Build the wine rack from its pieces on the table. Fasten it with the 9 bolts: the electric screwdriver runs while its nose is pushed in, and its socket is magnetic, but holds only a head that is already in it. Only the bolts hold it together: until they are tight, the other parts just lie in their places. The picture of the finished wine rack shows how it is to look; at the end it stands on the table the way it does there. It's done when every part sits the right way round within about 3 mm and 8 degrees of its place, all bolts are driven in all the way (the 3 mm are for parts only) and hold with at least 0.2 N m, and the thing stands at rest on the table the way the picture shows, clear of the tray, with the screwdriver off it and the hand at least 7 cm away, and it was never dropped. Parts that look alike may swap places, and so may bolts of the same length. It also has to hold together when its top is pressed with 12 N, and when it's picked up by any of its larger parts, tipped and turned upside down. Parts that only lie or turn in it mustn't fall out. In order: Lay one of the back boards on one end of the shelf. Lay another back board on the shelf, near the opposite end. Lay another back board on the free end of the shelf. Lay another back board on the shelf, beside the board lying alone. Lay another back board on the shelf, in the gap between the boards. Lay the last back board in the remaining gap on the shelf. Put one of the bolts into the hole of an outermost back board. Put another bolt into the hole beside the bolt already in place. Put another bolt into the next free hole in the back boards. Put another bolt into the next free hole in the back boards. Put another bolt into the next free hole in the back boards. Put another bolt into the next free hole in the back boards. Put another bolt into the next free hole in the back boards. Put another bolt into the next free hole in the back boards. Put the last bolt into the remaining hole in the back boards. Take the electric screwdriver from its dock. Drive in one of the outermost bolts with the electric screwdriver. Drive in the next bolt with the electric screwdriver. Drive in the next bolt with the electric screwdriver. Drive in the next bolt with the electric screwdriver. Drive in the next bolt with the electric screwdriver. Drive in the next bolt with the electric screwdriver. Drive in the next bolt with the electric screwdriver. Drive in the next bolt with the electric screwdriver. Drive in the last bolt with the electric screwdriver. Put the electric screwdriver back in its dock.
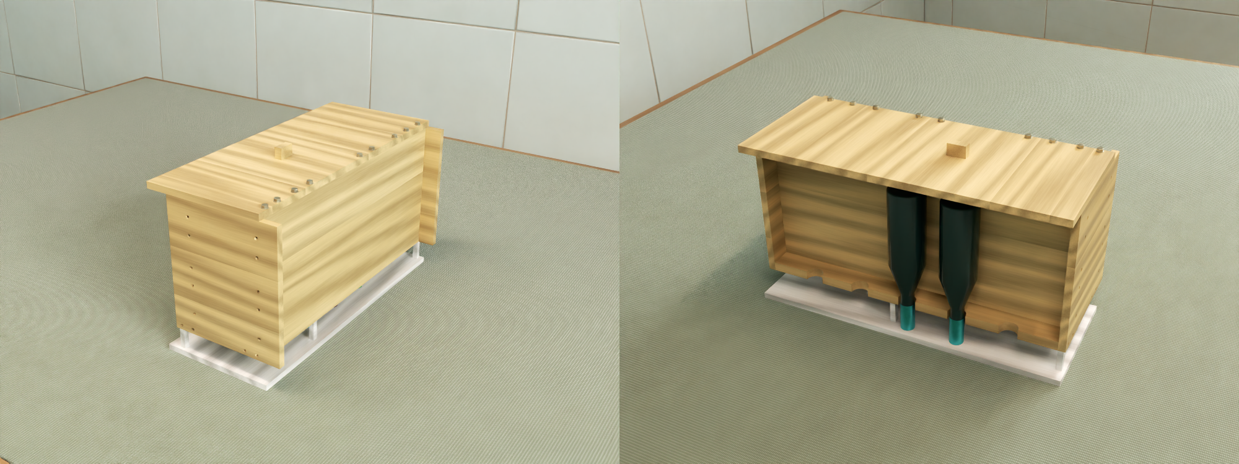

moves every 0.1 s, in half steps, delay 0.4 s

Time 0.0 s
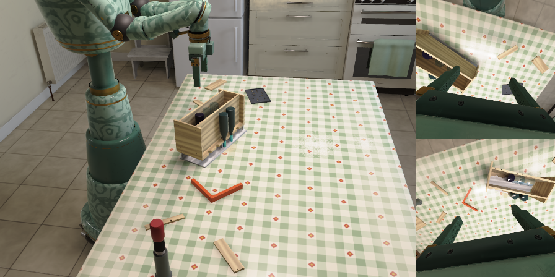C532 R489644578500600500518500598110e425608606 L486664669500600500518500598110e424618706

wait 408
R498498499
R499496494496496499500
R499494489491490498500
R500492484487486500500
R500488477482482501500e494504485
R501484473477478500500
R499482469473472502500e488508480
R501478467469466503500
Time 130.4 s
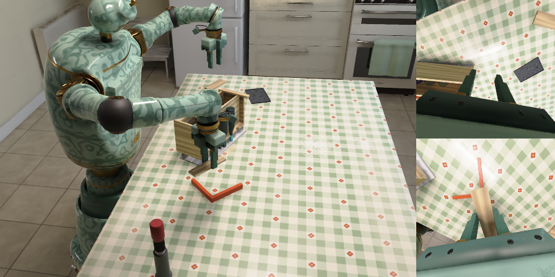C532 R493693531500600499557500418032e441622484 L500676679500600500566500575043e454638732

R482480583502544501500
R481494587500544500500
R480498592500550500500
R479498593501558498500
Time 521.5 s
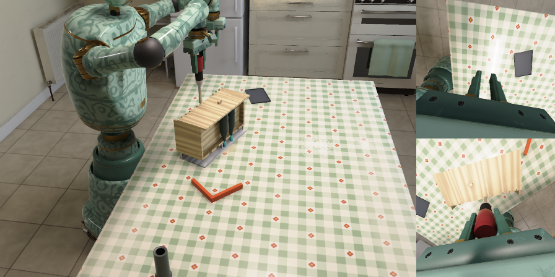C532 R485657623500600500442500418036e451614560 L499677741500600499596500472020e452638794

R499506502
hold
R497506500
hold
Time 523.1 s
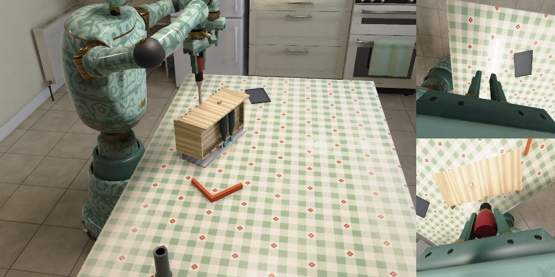C532 R485657623500600501442501418036e451614560 L499676741500600499596500472020e452638794

hold
hold
hold
R497508500
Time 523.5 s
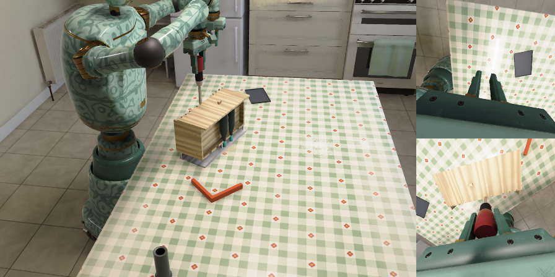C532 R485657623500600500442500418036e451614560 L499677741500600499596500472020e452638794

hold
R500506500
hold
hold
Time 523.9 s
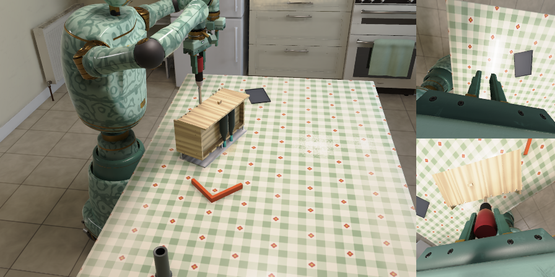C532 R485658623500600500442500418036e451615560 L499677741500600499596500472020e452638794

hold
R497506500
hold
hold
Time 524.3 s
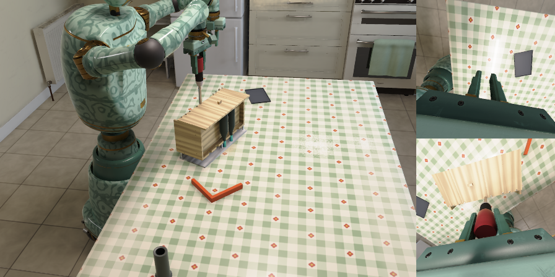C532 R486658623500600500442500418036e451615560 L499677741500600499596500472020e452638794

R498508499
hold
hold
hold
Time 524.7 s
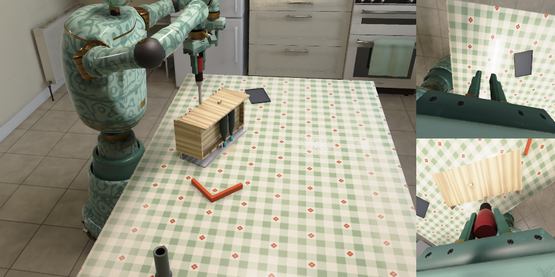C532 R485658623500600500442500418036e451615560 L499676741500600499596500472020e452638794

hold
hold
hold
hold
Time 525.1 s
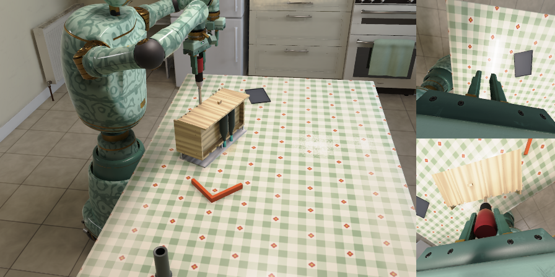C532 R485658623500600501442500418036e451615560 L499676741500600499596500472020e452638794

hold
hold
hold
hold
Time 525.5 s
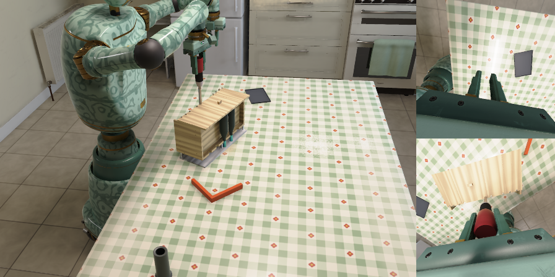C532 R485658623500600501443500418036e451615560 L499677741500600499596500472020e452638794

hold
R500508500
hold
R498506499
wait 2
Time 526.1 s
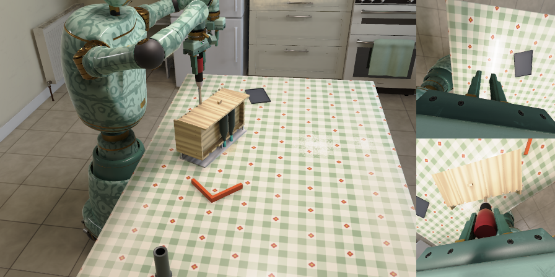C532 R485658623500600501443500418036e451615560 L499676741500600499596500472020e452638794

hold
hold
hold
hold
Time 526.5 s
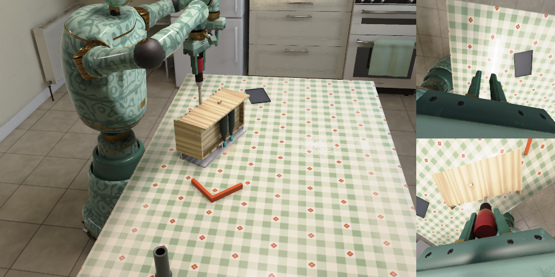C532 R485658623500600501443500418036e451615560 L499677741500600499596500472020e452638794

hold
hold
hold
Re494488501
hold
R499506502
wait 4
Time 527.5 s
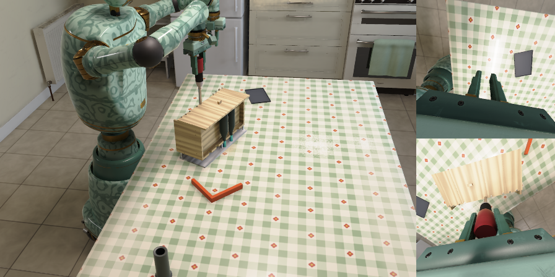C532 R485658623500600501442501418036e450613560 L499677741500600499596500471020e452638794

hold
hold
hold
hold
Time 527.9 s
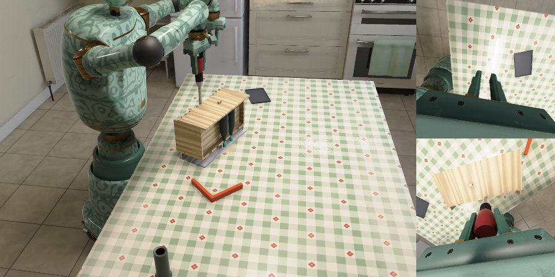C532 R485658623500600500442500418036e451613560 L499676741500600499596500472020e452638794

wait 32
R498500499
R498488499
R502480504
R507476513
R516480528
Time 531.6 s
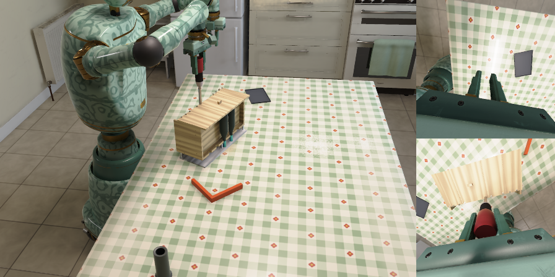C532 R485658623500600500442500418036e450613560 L499677741500600499596500472020e452638794

R528490548
R538496558
R541498558
R534498550
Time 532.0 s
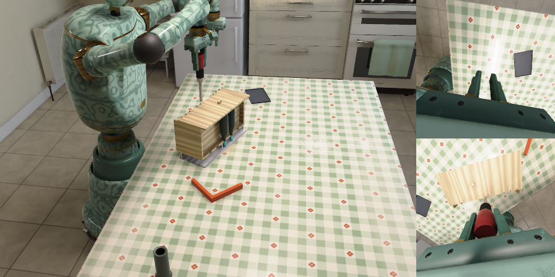C532 R487654626499600500442500418036e452610564 L499676741500600500596500472020e452638794

R523500536
R514502521
R507504508
R500506503
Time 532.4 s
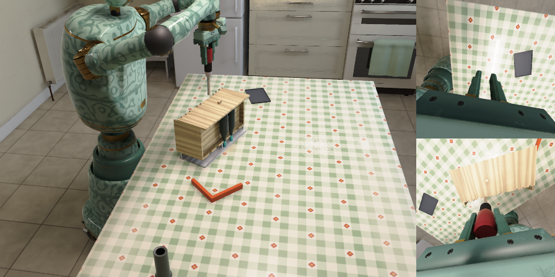C532 R496654638499600500443500418036e459609577 L499677741500600500596500472020e452638794

R497506500
R497504500
R498504499
R500508500
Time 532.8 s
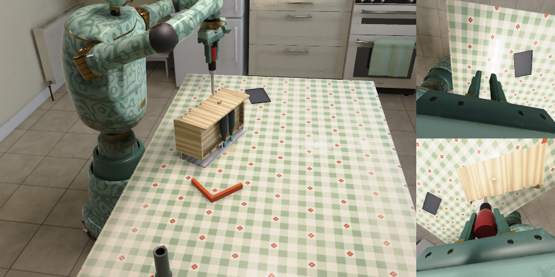C532 R498655641499600500442500418036e460610580 L499677741500600499596500471020e452638794

R500510500
R499510502
R498510499
R498510499
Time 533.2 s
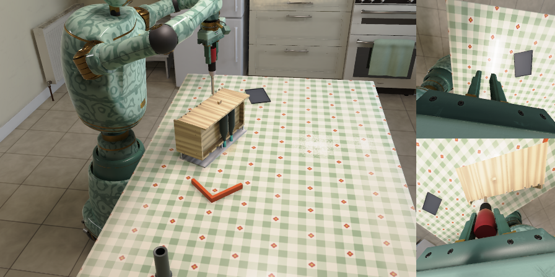C532 R498656641500600501442500418036e460610579 L499676741500600499596500472020e452638794

hold
hold
hold
hold
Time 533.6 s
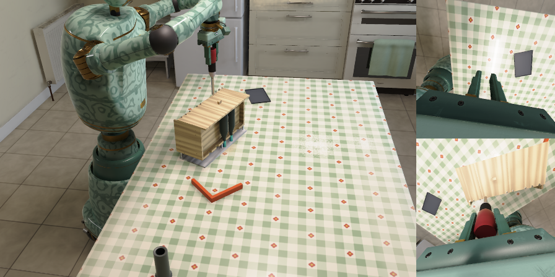C532 R498657641500600501443500418036e460611579 L499677741500600499596500472020e452638794

hold
hold
hold
hold
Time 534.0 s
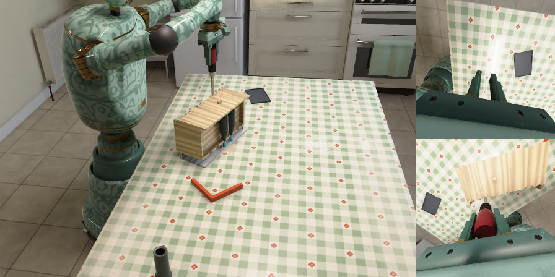C532 R498657641500600501442500418036e460611579 L499677741500600499596500472020e452638794

hold
hold
hold
hold
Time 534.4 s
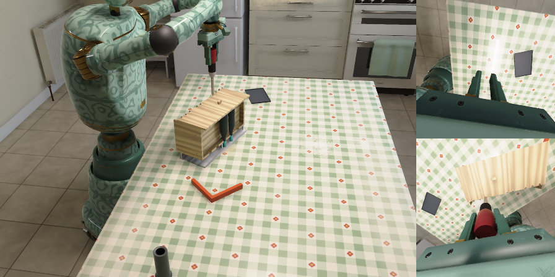C532 R498657641500600501442500418036e460611579 L499677741500600499596500472020e452638794

R498506499
R500508500
hold
hold
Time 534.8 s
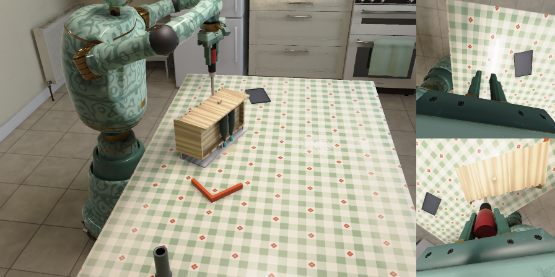C532 R498657641500600501442500418036e460611579 L499677741500600499596500472020e452638794

hold
hold
R497506500
hold
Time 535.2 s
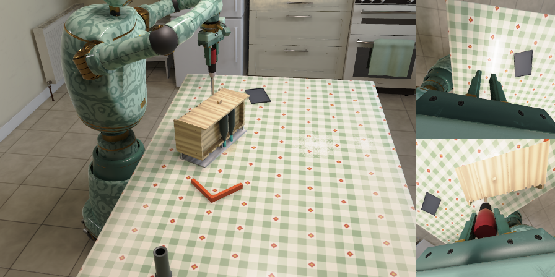C532 R498657641500600501442500418036e461611579 L499677741500600499596500472020e452638794

hold
R498506499
R500506497
hold
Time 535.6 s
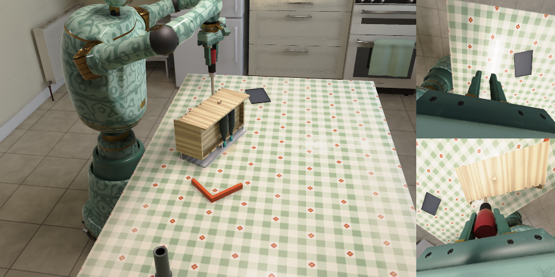C532 R498657641500600500443500418036e460611579 L499677741500600499596500471020e452638794

hold
R500506500
hold
hold
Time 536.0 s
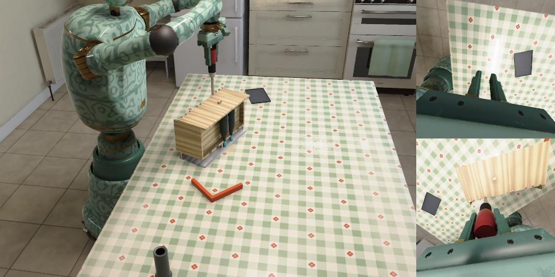C532 R498657641500600501443501418036e460611579 L499677741500600499596500472020e452638794

R498508499
hold
hold
R500504500
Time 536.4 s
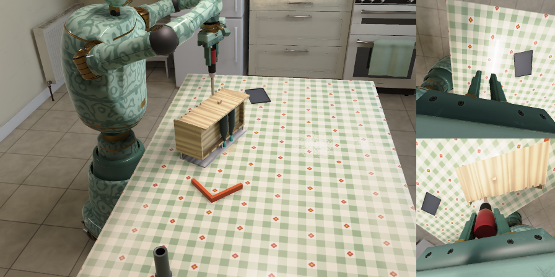C532 R498657641500600501443500418036e461611579 L499677741500600499596500472020e452638794

R500506500
hold
hold
hold
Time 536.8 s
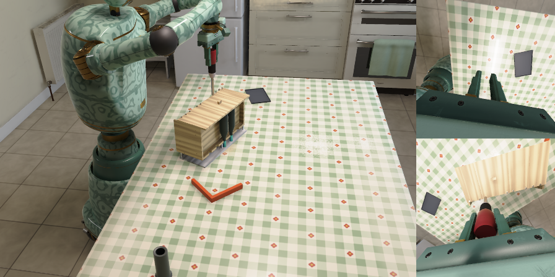C532 R498658641500600501443500418036e461611579 L499677741500600499596500472020e452638794

hold
hold
R498508499
hold
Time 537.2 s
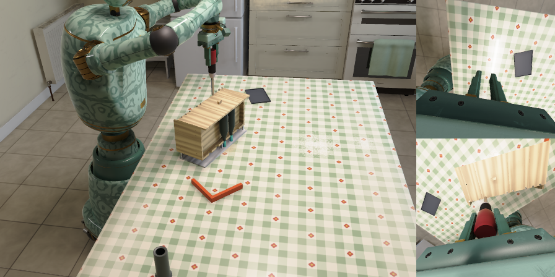C532 R498658641500600500443500418036e461611579 L499676741500600499596500471020e452638794

hold
R500504500
R500506500
hold
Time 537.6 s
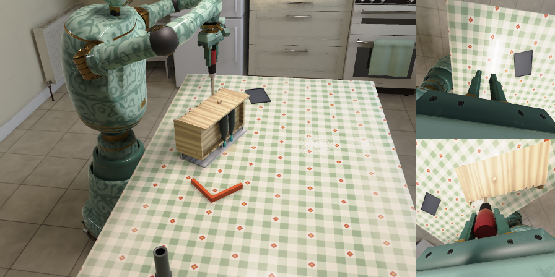C532 R498658641500600501443500418036e461612579 L499676741500600499596500472020e452638794

hold
hold
hold
hold
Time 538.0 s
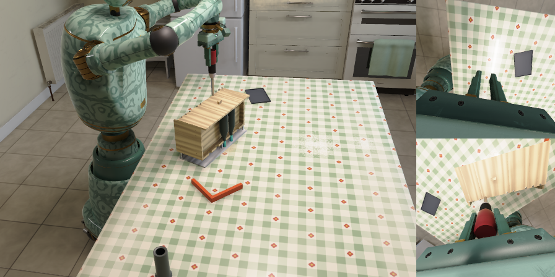C532 R498658641500600500443500418036e461612579 L499676741500600499596500472020e452638794

R498506499
hold
hold
R500508500
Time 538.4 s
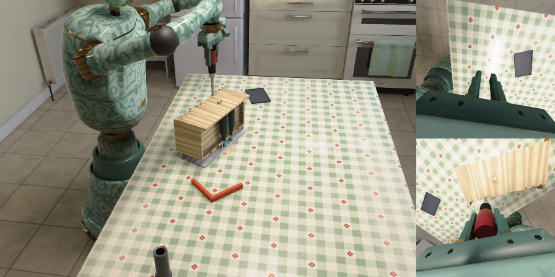C532 R498658641500600500443500418036e461612579 L499676741500600499596500472020e452638794

hold
R498506499
hold
hold
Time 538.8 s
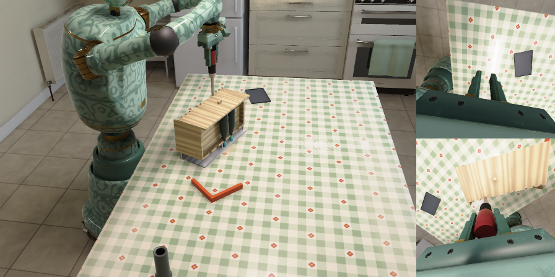C532 R498658641500600500443500418036e461612579 L499676741500600499596500472020e452638794

hold
hold
hold
hold
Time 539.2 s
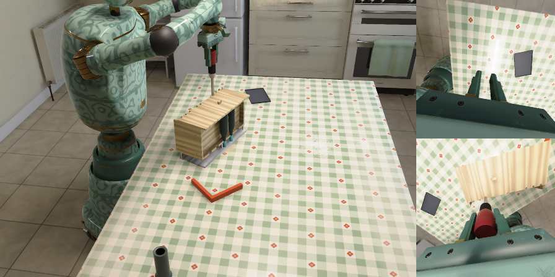C532 R498658641500600501443500418036e461612579 L499677741500600499596500472020e452638794

hold
hold
R500508500
hold
R498506499
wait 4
Re489468504
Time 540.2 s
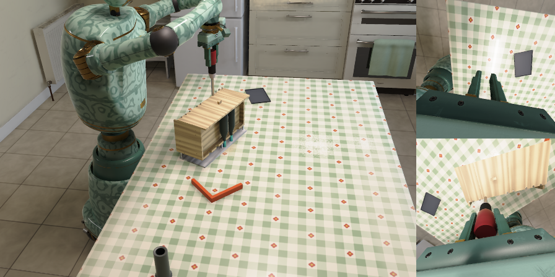C532 R498658641500600501443500418036e461612579 L499677741500600499596500472020e452638794

Le500500500
hold
R500508500
hold
hold
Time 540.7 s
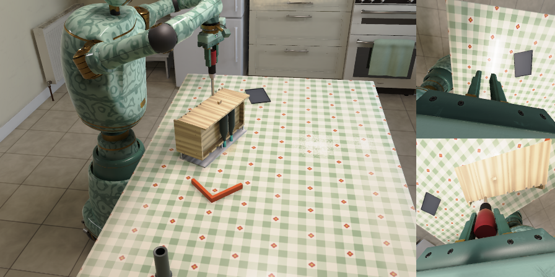C532 R498658641500600501442501418036e459608579 L499676741500600499596500471020e452638793

hold
hold
R500504500
R498490499
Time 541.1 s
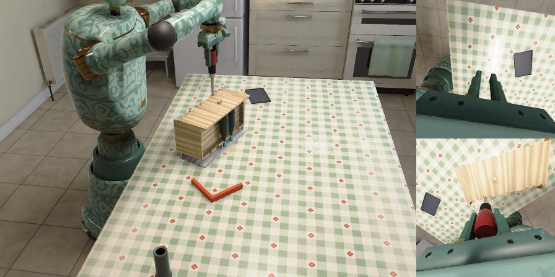C532 R498658641500600501442500418036e459608580 L499676741500600499596500472020e452638794

R500480500
R505478509
R508478522
R510488526
